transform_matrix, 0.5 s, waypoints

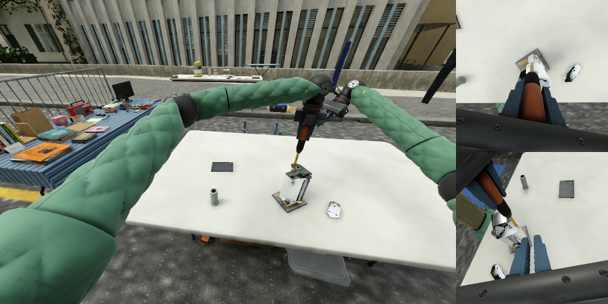R 903 -327 371, -30 64 -70, 91 42 -1, 8. L 787 -236 354, -1 0 -100, -23 -97 1, 29. Base. Camera 154 7 679, 82 12 -56, 14 -99 -1
right matrix: -0.290 0.909 -0.300 0.903 0.642 0.417 0.643 -0.327 0.710 -0.006 -0.704 0.371; gripper: 0.008
left matrix: 0.972 -0.234 -0.008 0.787 -0.234 -0.972 -0.004 -0.236 -0.007 0.005 -1.000 0.354; gripper: 0.029
base: 0.000 0.000 0.000

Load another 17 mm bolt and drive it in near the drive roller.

right matrix: -0.291 0.909 -0.300 0.903 0.642 0.418 0.643 -0.327 0.709 -0.006 -0.705 0.371; gripper: 0.009
left matrix: 0.972 -0.234 -0.002 0.787 -0.234 -0.972 0.008 -0.236 -0.004 -0.007 -1.000 0.350; gripper: 0.000
